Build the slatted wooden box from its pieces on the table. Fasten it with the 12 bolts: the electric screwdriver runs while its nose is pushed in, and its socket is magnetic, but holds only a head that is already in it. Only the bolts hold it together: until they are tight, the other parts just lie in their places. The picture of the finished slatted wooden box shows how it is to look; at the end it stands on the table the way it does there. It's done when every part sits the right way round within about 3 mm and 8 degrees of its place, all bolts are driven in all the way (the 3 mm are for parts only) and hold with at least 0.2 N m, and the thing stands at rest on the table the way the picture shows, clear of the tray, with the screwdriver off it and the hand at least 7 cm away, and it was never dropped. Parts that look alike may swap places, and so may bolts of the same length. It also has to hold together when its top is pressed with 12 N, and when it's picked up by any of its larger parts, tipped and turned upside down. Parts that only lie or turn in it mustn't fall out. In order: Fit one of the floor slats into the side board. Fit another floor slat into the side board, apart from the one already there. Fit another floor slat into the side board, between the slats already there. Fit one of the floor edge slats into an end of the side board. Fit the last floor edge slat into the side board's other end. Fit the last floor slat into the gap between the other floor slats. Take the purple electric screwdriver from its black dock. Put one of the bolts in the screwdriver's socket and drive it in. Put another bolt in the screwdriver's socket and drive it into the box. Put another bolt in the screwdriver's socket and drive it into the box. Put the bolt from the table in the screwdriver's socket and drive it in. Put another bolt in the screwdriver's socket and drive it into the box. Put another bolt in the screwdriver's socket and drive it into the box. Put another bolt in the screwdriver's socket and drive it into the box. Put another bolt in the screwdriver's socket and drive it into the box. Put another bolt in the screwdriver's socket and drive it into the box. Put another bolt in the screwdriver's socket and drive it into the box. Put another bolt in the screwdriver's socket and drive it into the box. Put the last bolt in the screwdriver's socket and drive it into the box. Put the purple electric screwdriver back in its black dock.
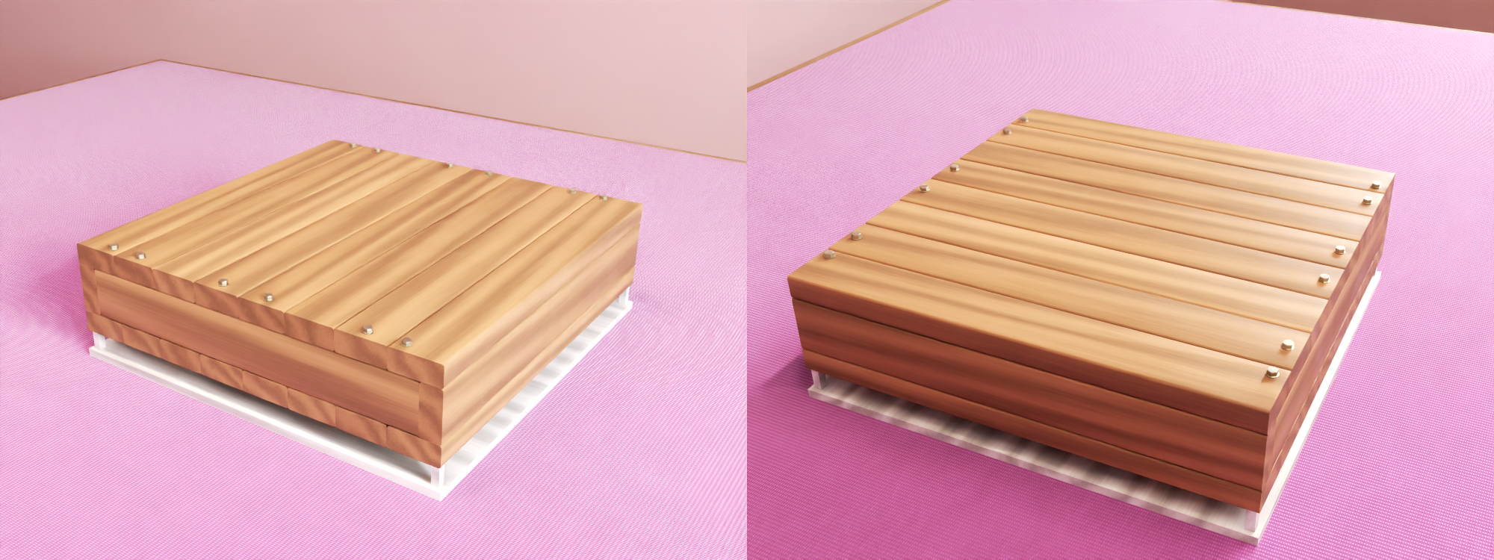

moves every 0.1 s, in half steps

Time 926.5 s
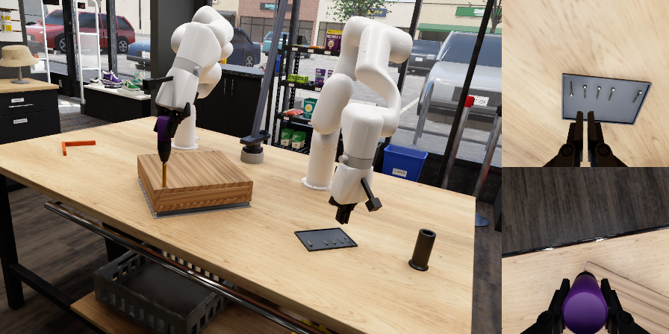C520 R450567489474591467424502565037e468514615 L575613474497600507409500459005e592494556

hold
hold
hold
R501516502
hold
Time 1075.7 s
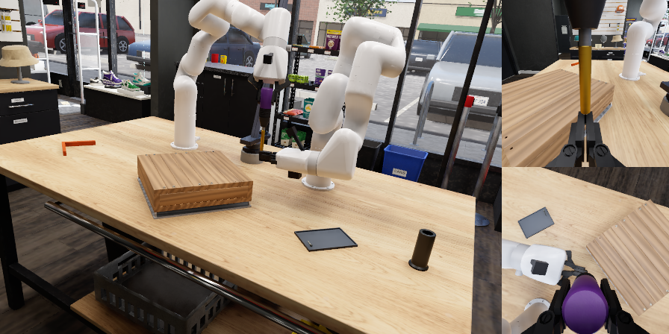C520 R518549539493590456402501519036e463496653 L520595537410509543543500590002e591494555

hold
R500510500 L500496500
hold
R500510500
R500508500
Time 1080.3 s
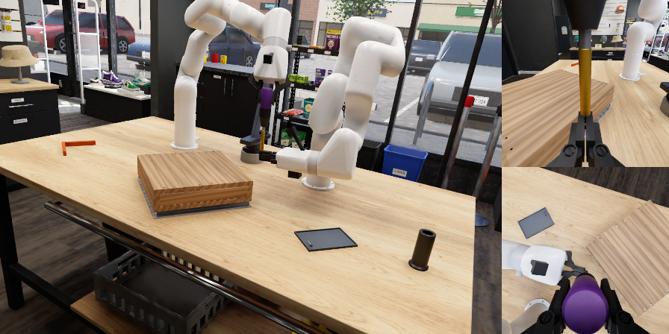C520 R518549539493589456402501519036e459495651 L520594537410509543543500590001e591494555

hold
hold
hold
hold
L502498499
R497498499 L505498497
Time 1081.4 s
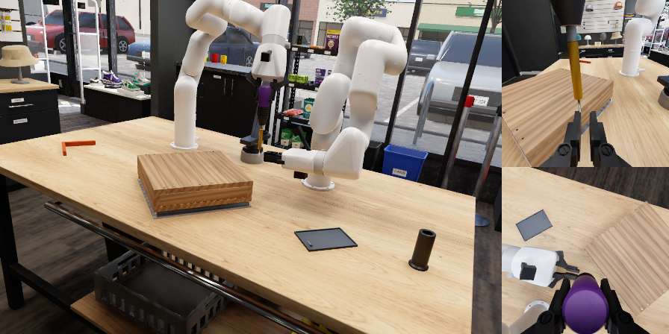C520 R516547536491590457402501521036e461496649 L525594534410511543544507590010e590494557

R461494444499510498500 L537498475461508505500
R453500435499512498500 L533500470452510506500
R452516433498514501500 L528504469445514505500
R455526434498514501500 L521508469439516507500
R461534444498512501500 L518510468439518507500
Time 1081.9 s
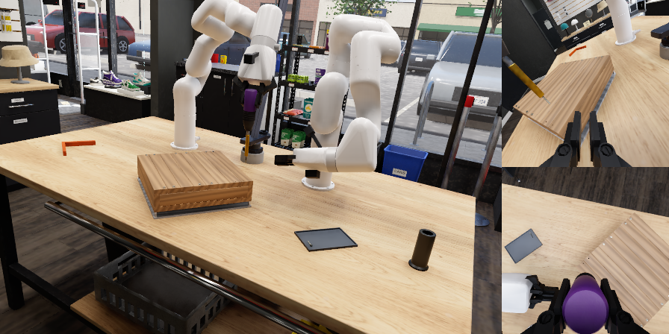C520 R505550519486590458405501532036e468500641 L533594527414526543551547573010e582492561

R467532454497508499500e522520475 L518510468440520506500
R478530467499506498500 L519512465440522506500
R485524479499506498500 L515514467441524508500
R494516490 L515514463440526506500
R501508497 L513512464444528504500
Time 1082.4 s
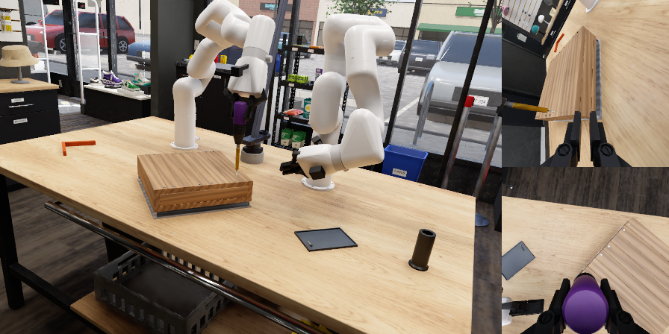C520 R499557512485590459407502538036e472504636 L538598518420544541557578527010e577491562

R500504500 L511514465444530504500
L512514467447532504500
L511512465448534503500
L510510463448536503500
L511512468448538503500
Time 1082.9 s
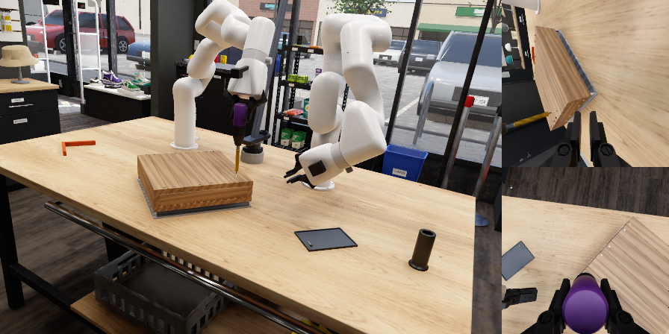C520 R499558511485590459407502538036e472504636 L541601509430560538553580471010e575491563

L512512467447540502500
L512512467452540501500
L511514465453542500500
L510514463455546499500
L510512463457548498500
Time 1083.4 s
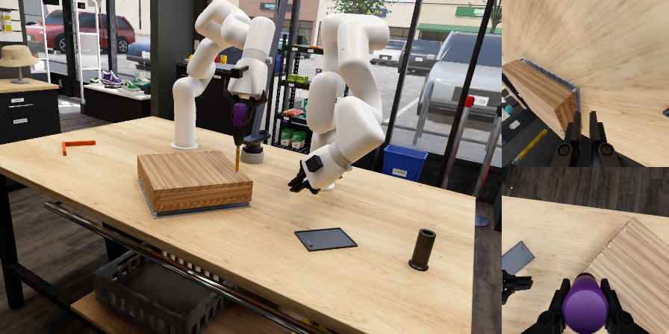C520 R499558511485590458407502538036e472504636 L544604501441574533533559427010e575491562

L511512460458548497500
L509512462460550499500
L509512464461550498500
L508512463463552497500e523504488
L509512464466552495500
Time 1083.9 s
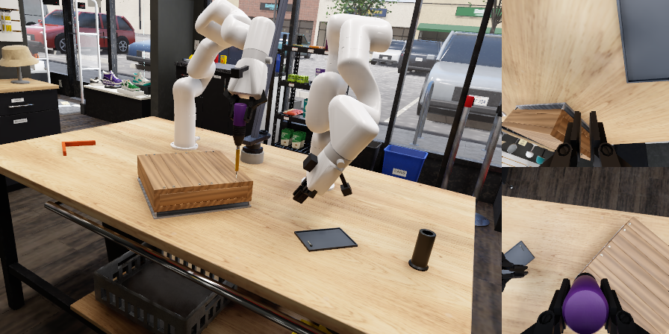C520 R499558512485590458407502538036e472504636 L547607491456586527494527404010e580492559

L511510460466554495503
L508508460468558494503
L510510463470558493503
L511510465474556492495
L510510463476558491500
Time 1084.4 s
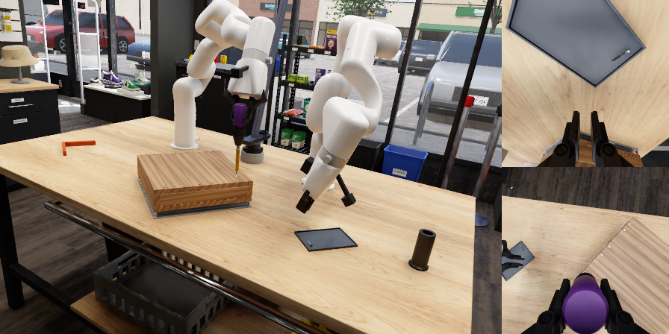C520 R499558512485590458407502538036e472504636 L549610480474594520443501418013e587494554

L512510462478558490500
L506508464478560490500
L509508464481558488500e518512475
L507508465483556487500
L508506471487546489500
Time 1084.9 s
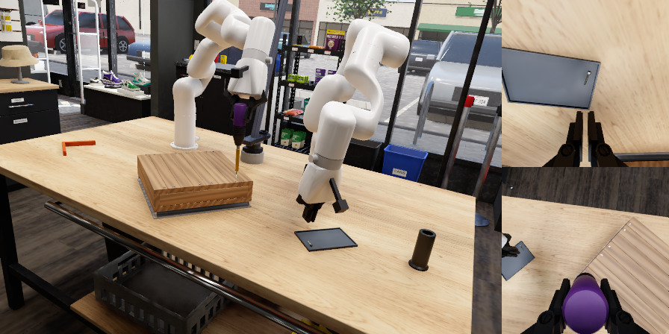C520 R499558512485590458407502538036e472504637 L552613471491599512409497459006e592497547

L507504477490538492500
L508504483493528492500
L505502490497518495500
L505500492498508497500
hold
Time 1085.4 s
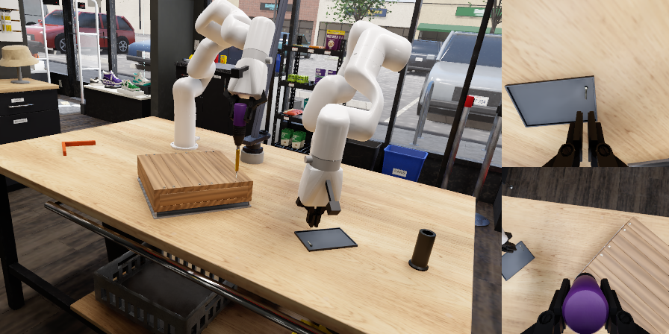C520 R499558511485590459407502538036e472504636 L554614466499600507402500480006e593498545

hold
hold
hold
hold
hold
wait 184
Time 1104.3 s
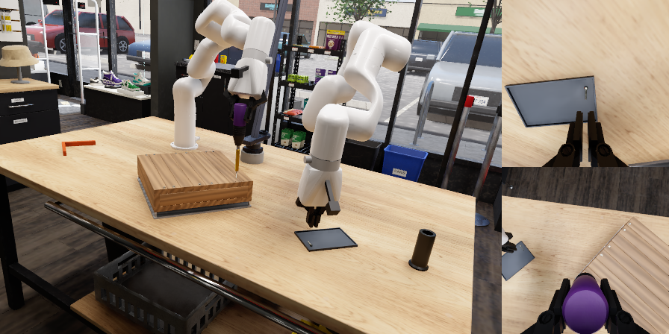C520 R499558511485590459407502538036e472504636 L554614467499600507402500480006e592498545

hold
hold
hold
hold
hold
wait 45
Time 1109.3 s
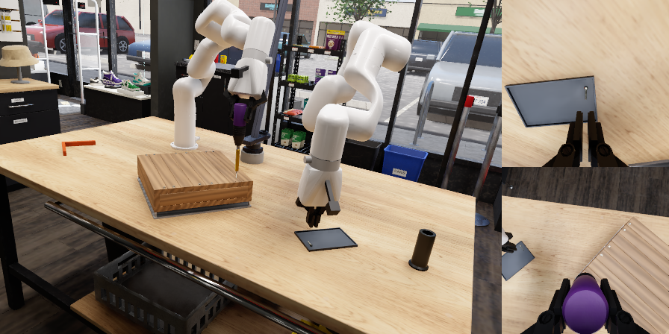C520 R499558511485590459407502538036e472504636 L554614467499600507402500480006e592498545

hold
hold
hold
hold
hold
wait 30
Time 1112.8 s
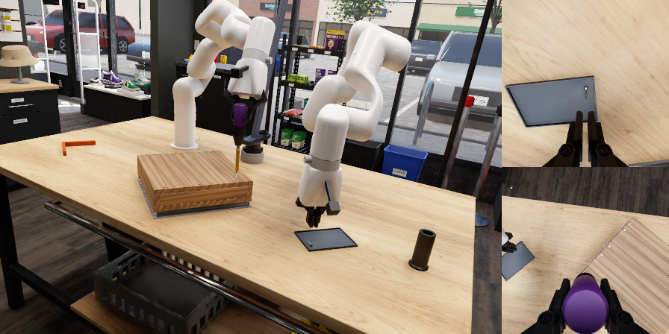C520 R499558511485590459407502538036e472504636 L554614467499600507402500480006e592498545

hold
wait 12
L500502500
R498502501 L500514500
R498504501 L500528500
R497508502 L498544501
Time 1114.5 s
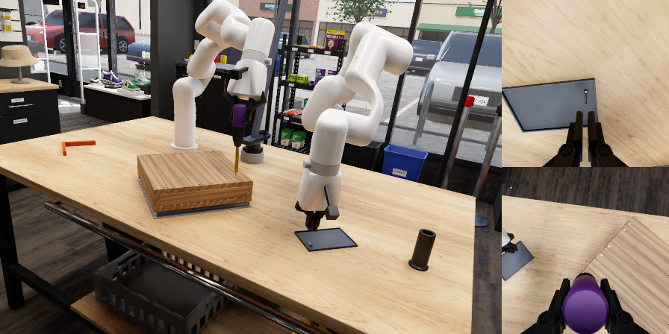C520 R499559512485590458407502538036e472504637 L554618466499600508402500480006e593499543

R499508503 L497548499
R498510501 L498544504
R500506500 L501532502
R500504500 L498518501498502501500
R500504500 L501512497
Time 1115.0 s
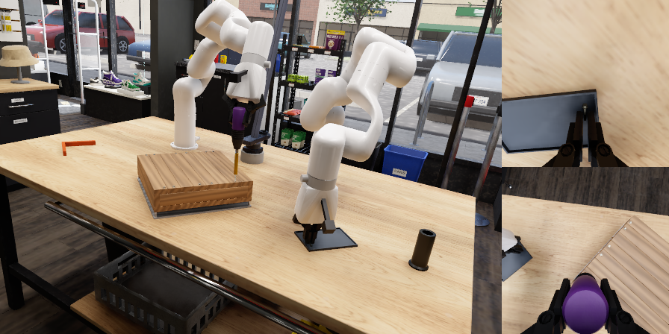C520 R499561512485590458407502538036e472504637 L553626467499600507402500481006e595503537

R502502499 L502506496
R501502497 L505504497
R501502497 L507504496
L508504498499498498500
R501504497 L508504498496498498500
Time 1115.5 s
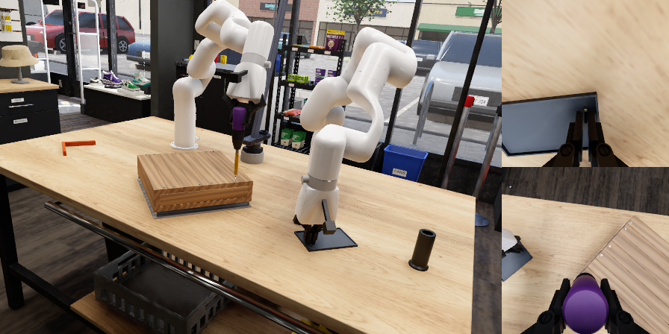C520 R499561511485590459407502538036e472504636 L554627466499600506402500481006e596504536

L506506499493500497500
R501506502 L503504501493500500500
R499500503 L498500501495500499500
R501494502
hold
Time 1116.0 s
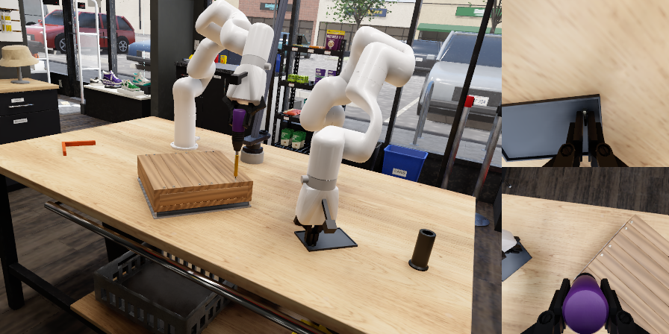C520 R499562512485590459407502538036e472504637 L554627466500600502402500481006e595503537

R501498502
hold
hold
R500496500
hold
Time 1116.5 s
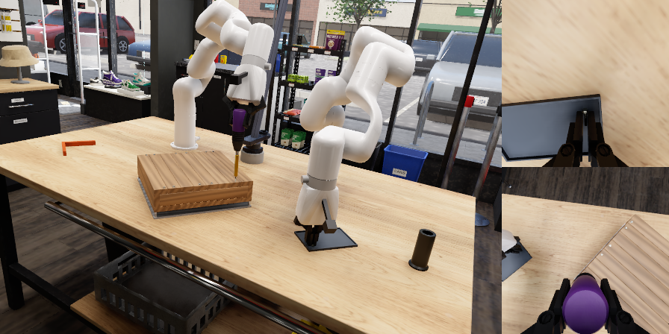C520 R499562512485590458407502538036e472504637 L554627466500600502402500481006e595503537

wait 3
R500500500 L500500500500500500494
R500504500
R501510502
R501512502
R503508501
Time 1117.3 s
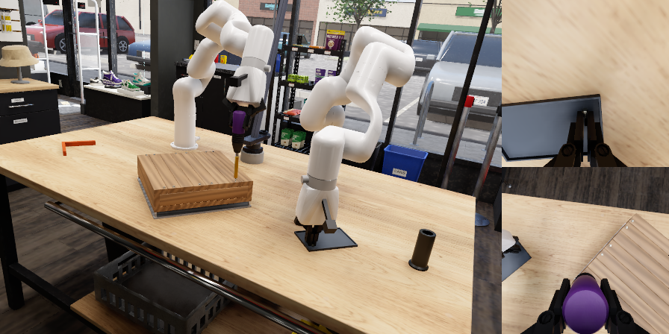C520 R499564512485590458407502538036e473504637 L554627466500600502402500481004e595503537

R503502501
hold
hold
hold
hold
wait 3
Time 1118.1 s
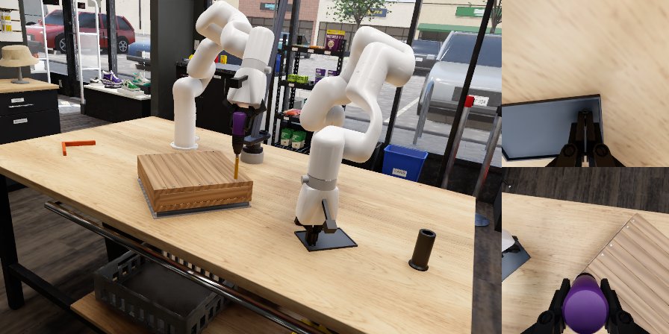C520 R499565512484590458407502538036e473504637 L554627466500600502402500481002e595503537

hold
hold
hold
hold
hold
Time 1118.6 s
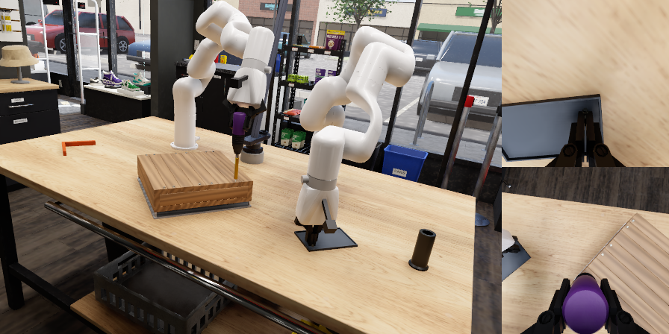C520 R499565512484590458407502538036e473504637 L554627466500600502402500481002e595503537

hold
hold
hold
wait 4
R500500500 L500496500
R500502500 L500492500
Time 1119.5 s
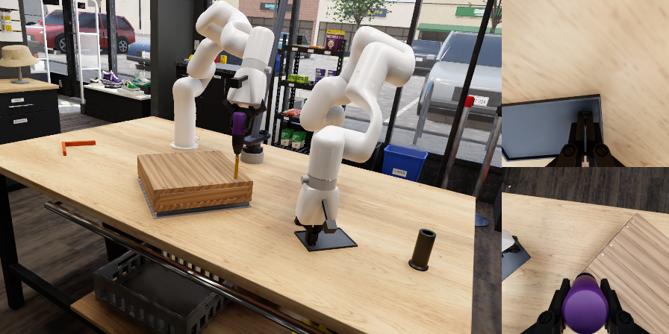C520 R499565512484590458407501538036e473504637 L554627466500600502402500481002e595502538

R500506500 L498482501500498500500
R501508502 L499474503501494502500
R501512502 L495464503503486505500
R501516502 L495462508507474508500
R501516502 L491458512509464511500
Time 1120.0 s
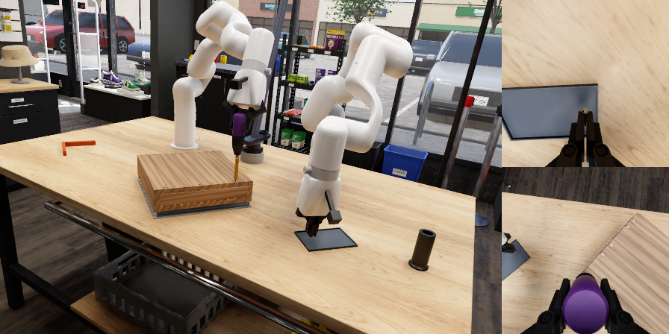C520 R499566512484590458407501538036e473505636 L554620467497600504404498471002e593499543

R498514501 L491464520512454512500
L490466525516446514500
R498514501 L487470529518442515500
L486472532519440516500e488486533
L482478536523440514500
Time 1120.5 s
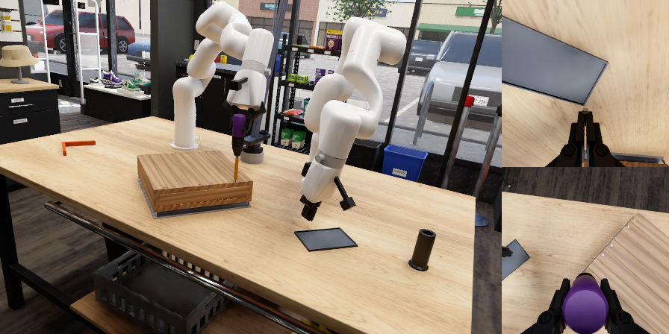C520 R499566512485590458407502538036e473505636 L551611474481598512429495430002e589495552

R499514503 L482480536524440513500
L482480536528440511500
R501514502 L485484537530444510500
L483486538531444509500
R502514503 L483488538533446508500
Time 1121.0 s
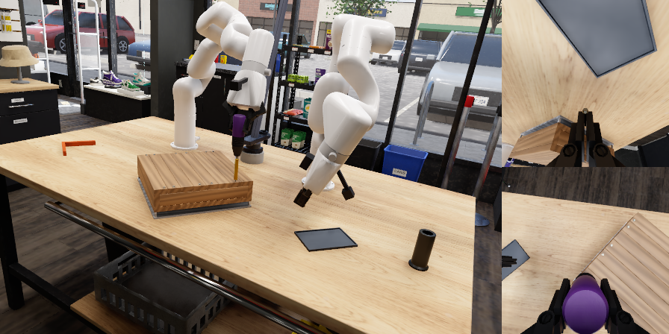C520 R499566512484590458407501538036e473505636 L546607484464591520475511404002e581492559

R500514504 L481488538535446507500
L481488542536446506500
L482488539539446507500
R498512501 L483488538541448506500
L483488538543452505500
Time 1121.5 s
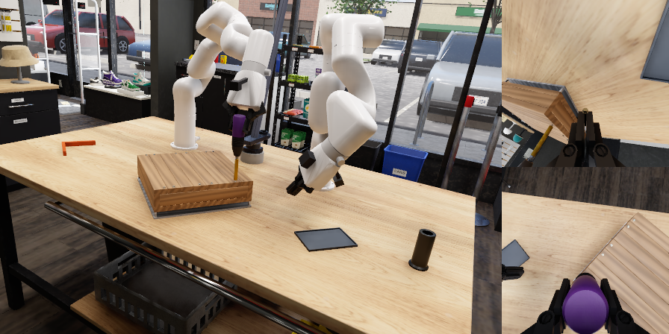C520 R499566512484589458407502538036e473505637 L541603493448581527520542412002e573491563

L480488540544454504500
R501514502 L482490539546454502500e484500505
L483492541548456501500
L481492538548458501500
R499514503 L482494539551460499500
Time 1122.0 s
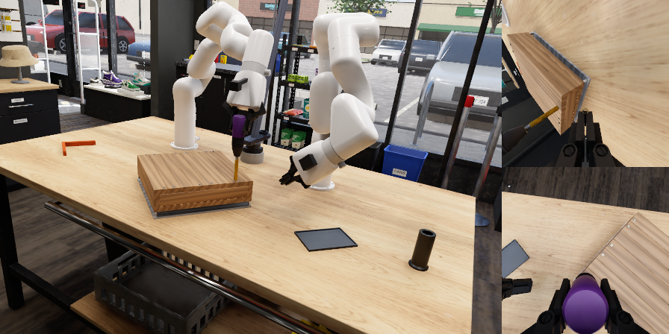C520 R499567512484589458407501538036e473505636 L536601504434567533549572451002e568491565

L482492539551462499500
L483492541553462498500
R501514502 L481494542556464499500
L478494544557468498500
L479494543557470498500
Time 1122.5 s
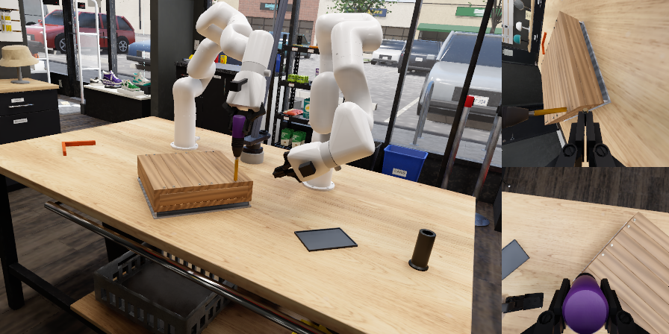C520 R499567512484590458407502538036e473505636 L531599513424553538558582501002e571491564

R501514502 L479492543559472497500
R499516503 L483492538558472495500
L482490536558476495500
R499514503 L482490539561478496500
L483490538561480496500
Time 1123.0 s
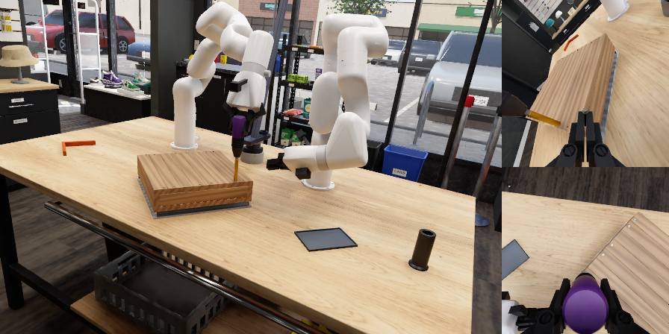C520 R499567512484589458407502538036e473505637 L526596524415533542553560560002e576491562

L483494541562482495500
L483494538561486493500e557508482
L484494535560488494500
R499514503 L485492530552490494500
L488494526542494496500
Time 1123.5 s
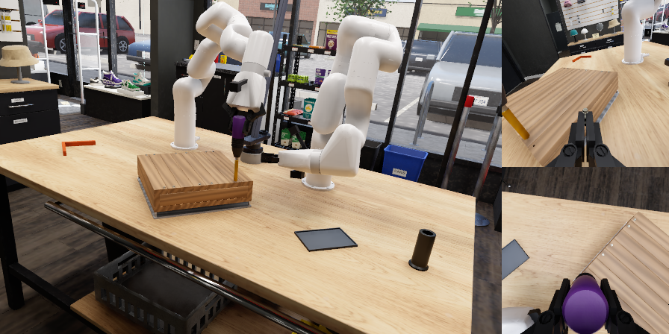C520 R499567512485589458407502538036e473505637 L522595534411514543545517588002e589493557

L491496520531496497500
R501514502502500499500 L496498512522496498500
L497498507511498498500
hold
L500500500502500499500
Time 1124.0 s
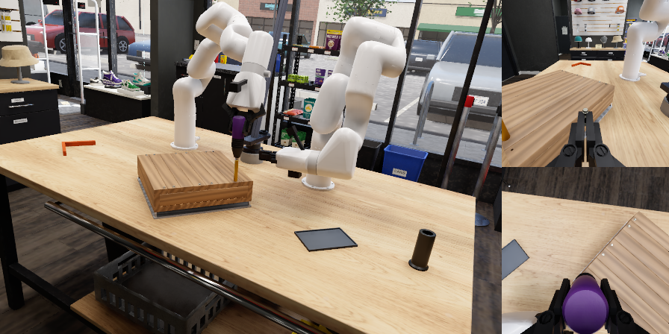C520 R499568512485590458407502538036e473505636 L520594537410508543543501590002e592494556

hold
hold
hold
hold
R498512501
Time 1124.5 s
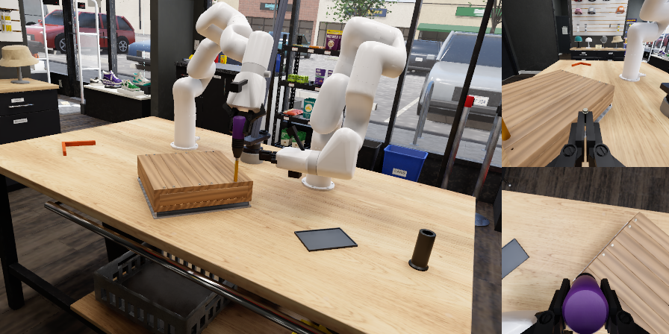C520 R499568512485589458407502537036e473505636 L520594537410508543543500590002e592494556

hold
hold
hold
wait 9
R501508502
R501504502e507502503
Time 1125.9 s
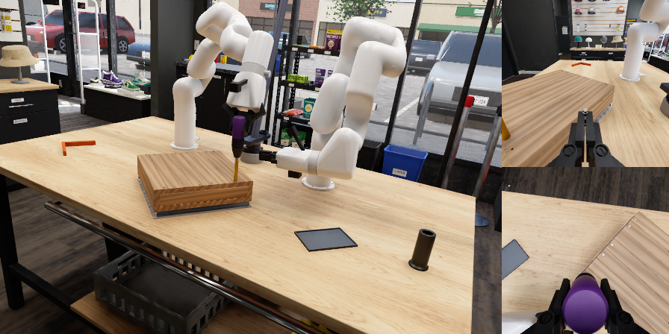C520 R499567512485590458407502538036e473505636 L520594537410508543543500590002e592494556

R503492505
R504482507500498500500
R509464515502496499500
R516442523503494498500
R522434533502494499500
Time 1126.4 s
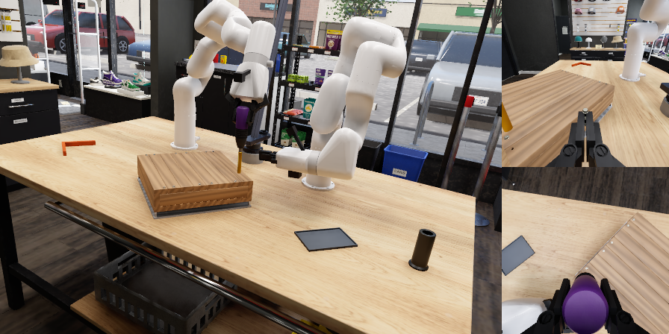C520 R501559515486590458406502535036e471503639 L520594537410508543543500590002e592494556

R533444546500490500500
R542446554498488501500e478480537
R539448560498488501500
R541458564501488502500
R538464559501490502500
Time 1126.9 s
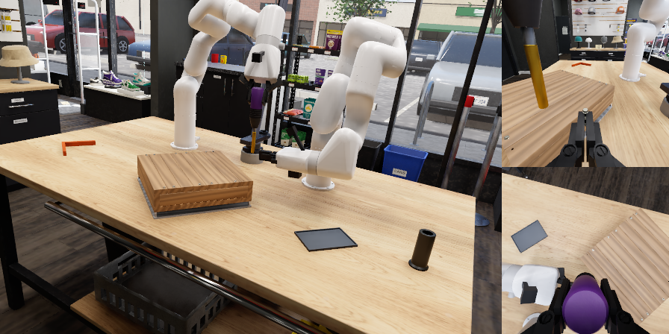C520 R511547530490590457403501525036e464497647 L520594537410508543543500590002e592494556

R536472551501490502500
R530478542500492500500
R520484530500494500500
R514488519
R506494510
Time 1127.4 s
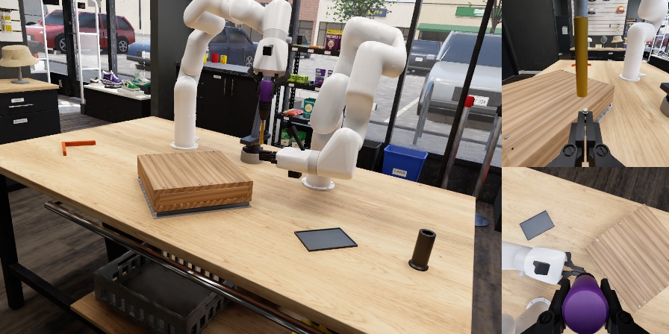C520 R517543538492590456402501519036e458494650 L520594537410508543543500590002e592494556

hold
hold
hold
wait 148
R501502502
R501510502
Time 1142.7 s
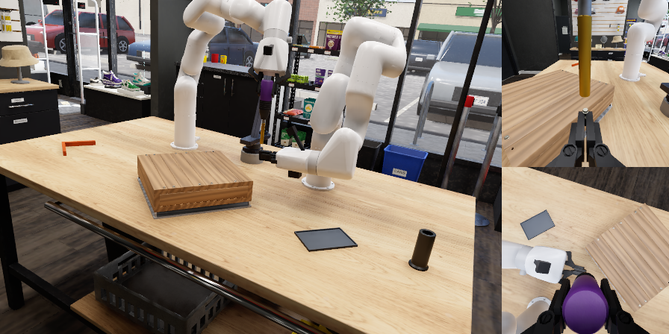C520 R517543539492590456402501520036e458494650 L520594537410508543543500590002e592494556

R501518502e503500505
R501520502
R501516502
R498514501 L500498500
R500508500
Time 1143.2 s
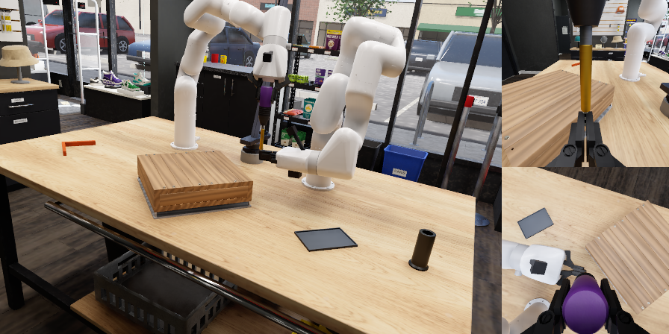C520 R517548539492589456402501519036e458494650 L520594537410509543543500590002e592494556

R500508500
R501510502
hold
R501508502
R500508500
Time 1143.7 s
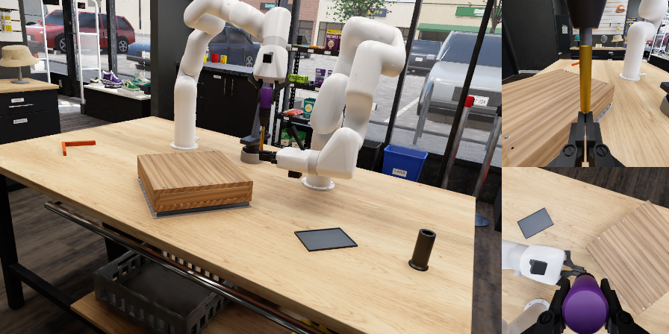C520 R518549539492589456402501519036e458494650 L520594537410509543543500590002e591494556

R500510500
R500510500
hold
R500508500
R500510500
